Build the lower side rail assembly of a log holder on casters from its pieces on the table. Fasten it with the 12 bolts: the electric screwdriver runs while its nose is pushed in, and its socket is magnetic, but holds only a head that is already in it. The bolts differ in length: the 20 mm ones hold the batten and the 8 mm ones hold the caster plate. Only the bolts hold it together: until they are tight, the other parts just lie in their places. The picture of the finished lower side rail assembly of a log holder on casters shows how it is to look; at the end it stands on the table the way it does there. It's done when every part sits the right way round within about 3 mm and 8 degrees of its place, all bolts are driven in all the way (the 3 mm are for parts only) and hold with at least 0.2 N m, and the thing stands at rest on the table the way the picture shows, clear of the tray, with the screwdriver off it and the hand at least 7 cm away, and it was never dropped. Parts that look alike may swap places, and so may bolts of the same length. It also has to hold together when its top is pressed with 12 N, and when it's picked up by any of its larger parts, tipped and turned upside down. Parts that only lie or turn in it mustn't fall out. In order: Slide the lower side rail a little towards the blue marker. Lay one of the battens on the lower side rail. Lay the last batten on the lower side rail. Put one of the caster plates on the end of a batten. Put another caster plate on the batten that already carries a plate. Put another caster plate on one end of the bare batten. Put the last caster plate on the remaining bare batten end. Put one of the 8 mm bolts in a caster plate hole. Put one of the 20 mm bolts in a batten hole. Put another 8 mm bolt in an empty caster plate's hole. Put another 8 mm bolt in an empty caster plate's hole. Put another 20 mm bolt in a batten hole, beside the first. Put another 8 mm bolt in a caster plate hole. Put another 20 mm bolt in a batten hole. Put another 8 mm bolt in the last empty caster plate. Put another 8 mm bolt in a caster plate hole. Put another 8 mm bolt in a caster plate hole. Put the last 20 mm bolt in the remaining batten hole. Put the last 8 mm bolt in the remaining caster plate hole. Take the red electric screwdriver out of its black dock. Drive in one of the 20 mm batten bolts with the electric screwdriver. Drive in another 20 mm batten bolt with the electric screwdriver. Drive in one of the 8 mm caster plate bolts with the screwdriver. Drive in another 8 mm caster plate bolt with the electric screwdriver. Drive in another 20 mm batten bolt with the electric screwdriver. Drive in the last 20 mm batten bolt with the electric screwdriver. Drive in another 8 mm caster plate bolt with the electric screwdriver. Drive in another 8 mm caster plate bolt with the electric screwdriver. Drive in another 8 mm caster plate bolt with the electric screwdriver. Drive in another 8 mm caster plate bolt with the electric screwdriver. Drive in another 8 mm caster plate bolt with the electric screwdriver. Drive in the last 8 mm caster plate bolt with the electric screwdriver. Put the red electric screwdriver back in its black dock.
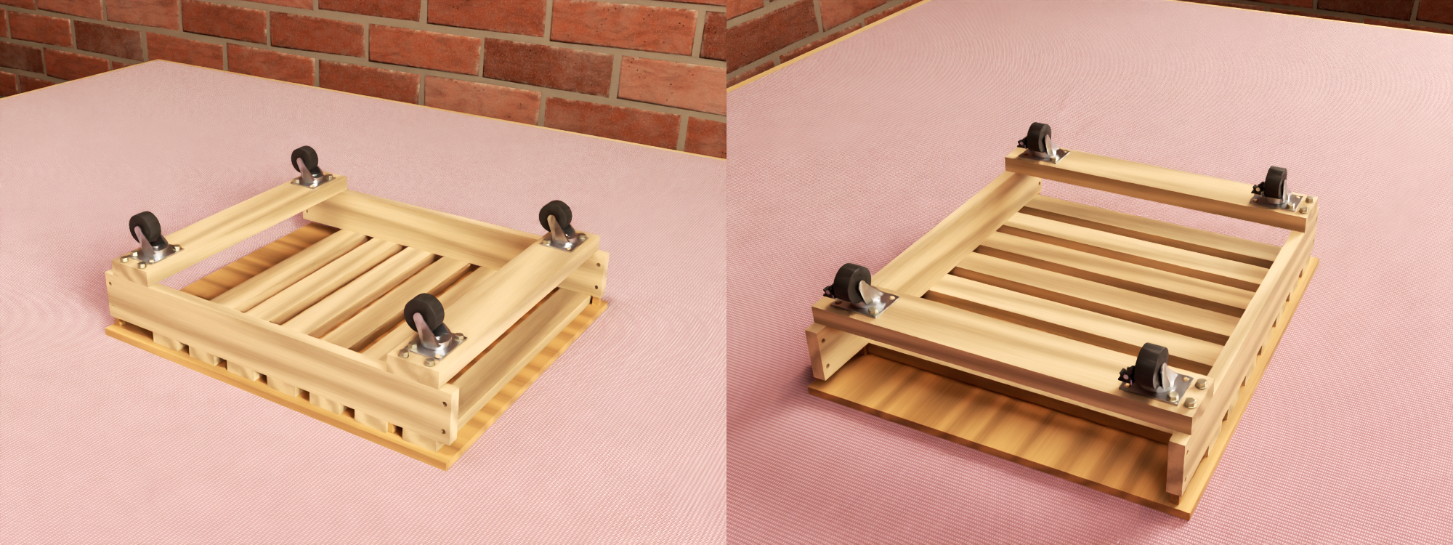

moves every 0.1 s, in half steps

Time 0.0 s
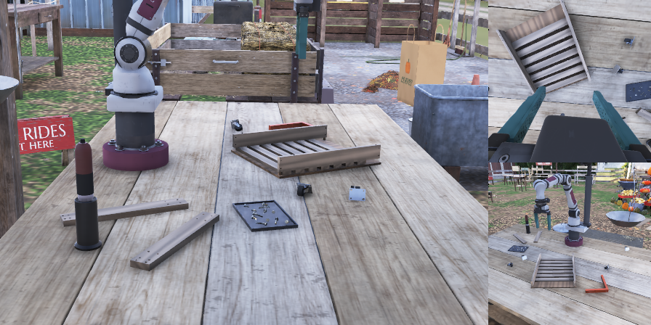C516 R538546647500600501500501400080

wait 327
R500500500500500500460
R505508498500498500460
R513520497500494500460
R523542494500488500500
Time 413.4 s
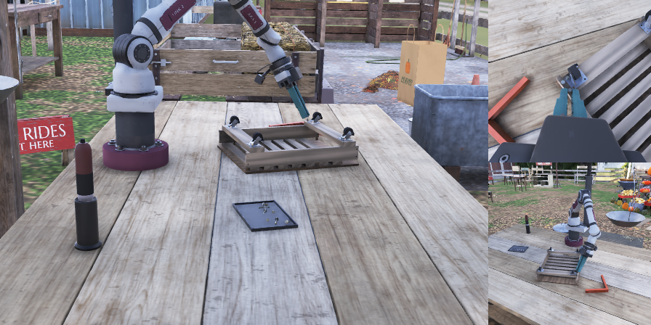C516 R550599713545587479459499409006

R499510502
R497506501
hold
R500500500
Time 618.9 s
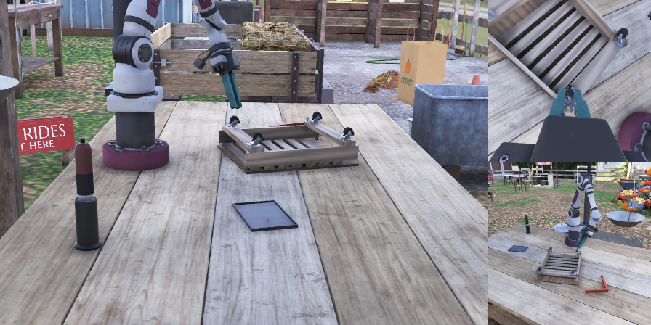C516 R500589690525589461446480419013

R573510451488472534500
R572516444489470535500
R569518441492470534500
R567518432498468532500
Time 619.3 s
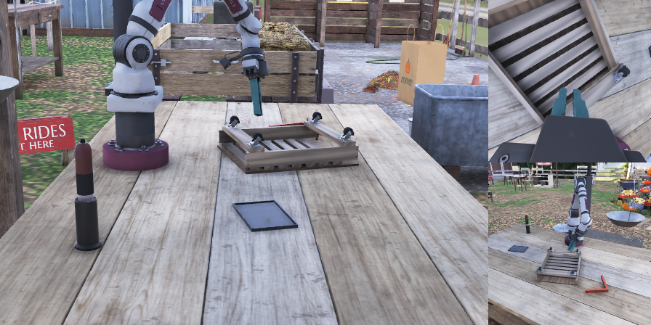C516 R515591679510591459471463412010

R563516422502468532500
R558514415505468531500
R552512412507466530500
R548510412509466527500
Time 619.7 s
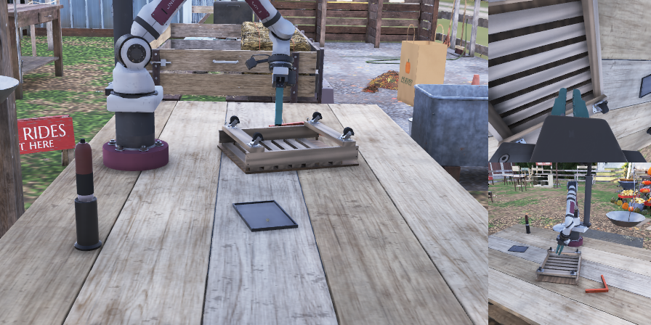C516 R528594662496593464502464407010

R544508410510466525500
R541506407514466522500
R535508401515468519500
R528510398516468517500
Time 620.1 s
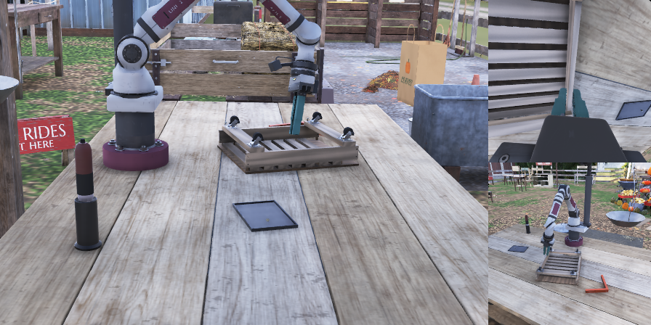C516 R536596643487595473530478407010

R521510394517466515500
R513510393517466511500
R506510394516468508500
R499512397517468506500
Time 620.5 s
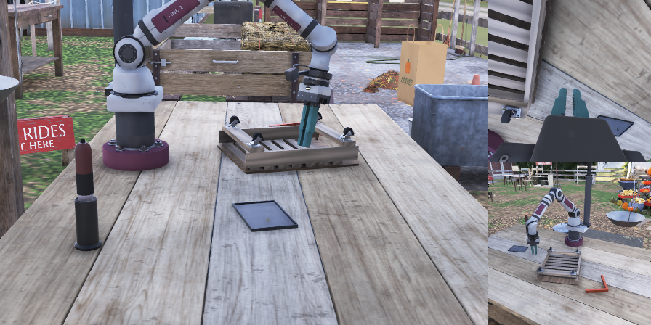C516 R540598621483597483553494415010

R497512398518466504500
R493512396517466502500
R490512393516468499500
R484514392515468496500
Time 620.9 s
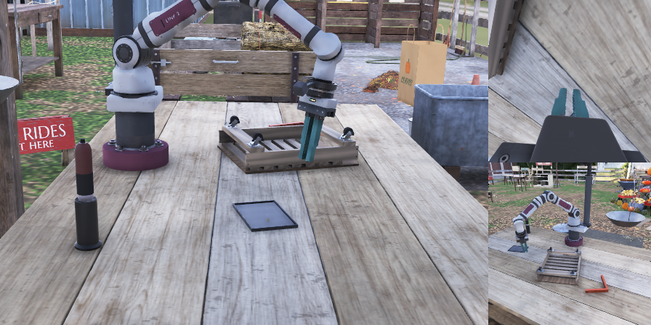C516 R539600599484599494571507430010

R481516395513468495500
R473516396512468495500
R468514397511468492500
R463512399511468492500
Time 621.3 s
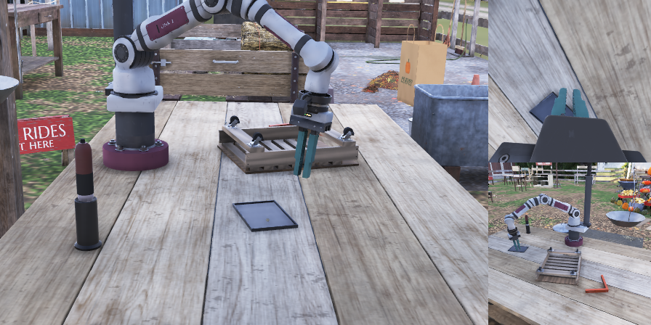C516 R535603580489599501584510447010

R456510400509468491500
R447510403508468488500
R443510407506468487500
R446512420504470488500
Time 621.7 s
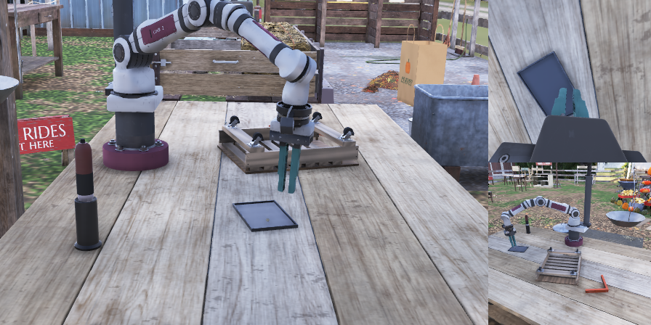C516 R524605557497600507596505472010

R450518433501474489500
R464524456499482493500
R479530479499492497500
R494526495
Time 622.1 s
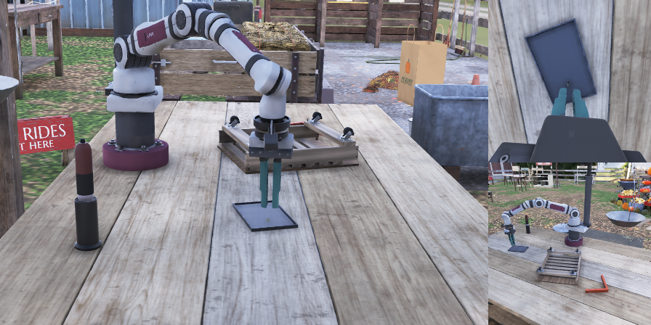C516 R516610548502600508599500485010

hold
R500502500
hold
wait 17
R500502500
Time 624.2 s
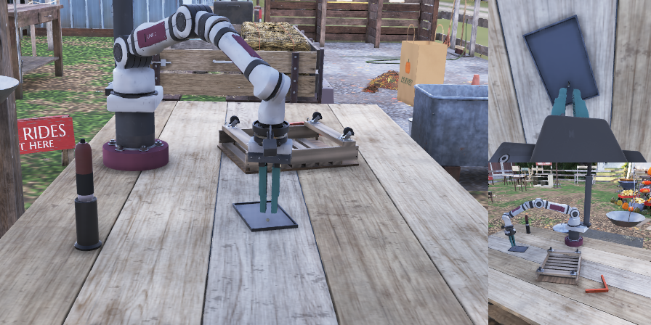C516 R516611547501600508599500485010

R497508501500502500500
R496516500500506500500
R497520501500506500500
R499520502
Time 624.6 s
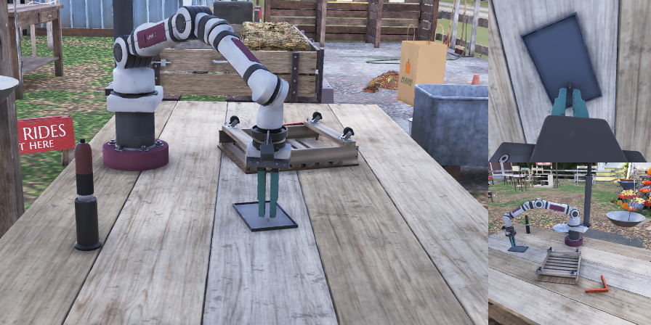C516 R516614547502600508598500482010

R501516503
R501512503
hold
R500502500
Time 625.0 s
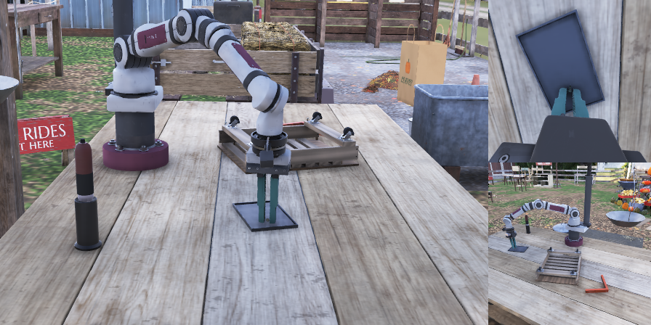C516 R516617548502600508598500482010

hold
hold
hold
hold
hold
hold
R501502498
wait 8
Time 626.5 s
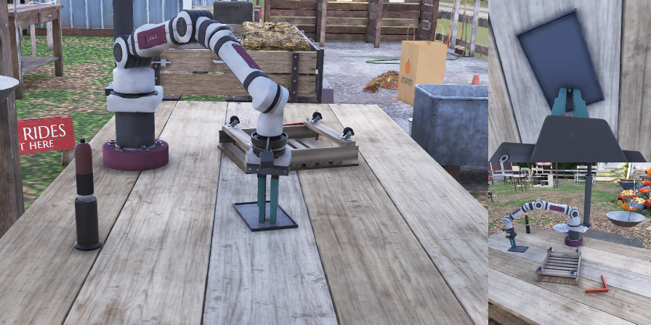C516 R516617548502600508598500482010

R500500500500502500497
hold
R500500500500500500500
hold
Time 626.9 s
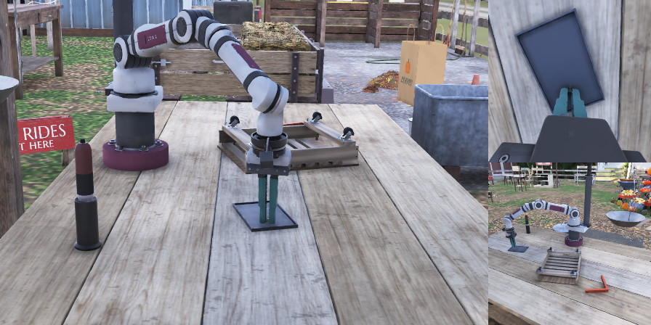C516 R516617548502600508598500481007

R500500500500500500497
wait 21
R500498500
R501488503
R502476510504504500500
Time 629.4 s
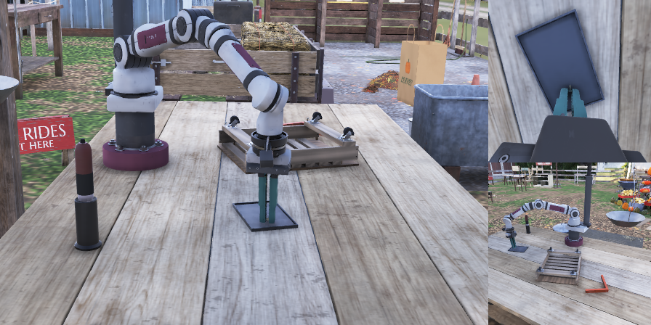C516 R516617548502600508598500481006

R507466537511516501500
R512460566517528502500
R517458588524536505500
R516458604530540508500
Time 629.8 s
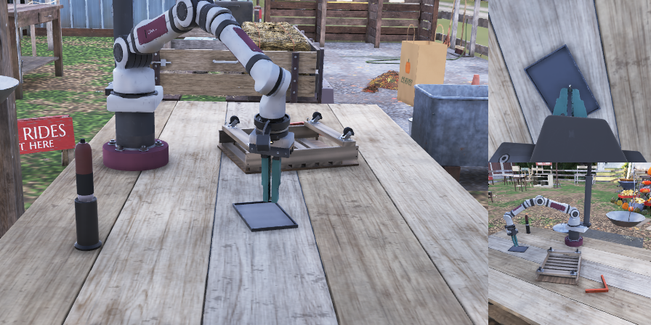C516 R518609557503599516595503468006

R509456609530542512500
R504454609529544514500
R503454608530544517500
R500458609531544519500
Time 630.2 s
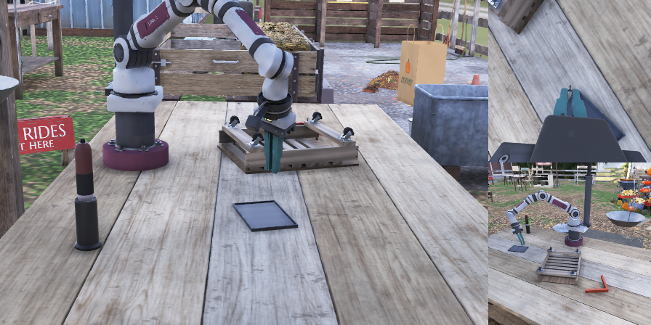C516 R519598583502593536577522439006

R495460609531544522500
R492462612532546525500
R491466614532546529500
R490470615531546533500
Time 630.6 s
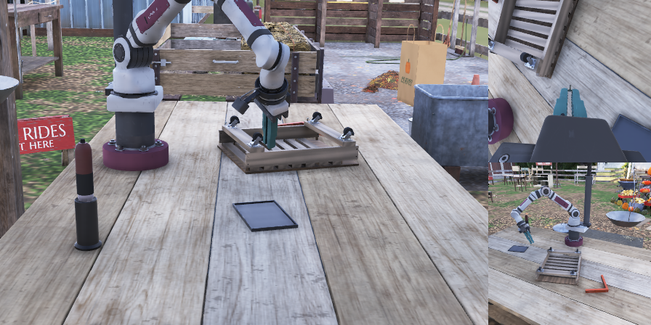C516 R518590606502584554547547426006

R490474611531546537500
R487478607531546542500
R485480607530546544500
R483482607529546545500
